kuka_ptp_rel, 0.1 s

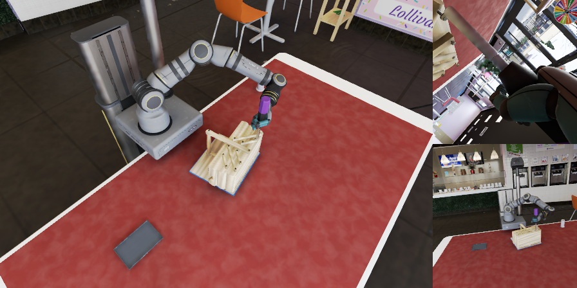R joints -76 58 -51 72 -35 94 21, 440 158 266, -35 -93 -11, 94 -34 -9, 0, tips 31 55 86, 16 29 61, 4 28 60. Torso joints 516. Base. Camera 761 -390 946, -40 46 -79, 74 67 1

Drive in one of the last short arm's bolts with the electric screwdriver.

PTP_REL {A1 0.16, A2 0.08, A3 0.02, A4 -0.44, A5 -0.01, A6 0.19, A7 -0.22}
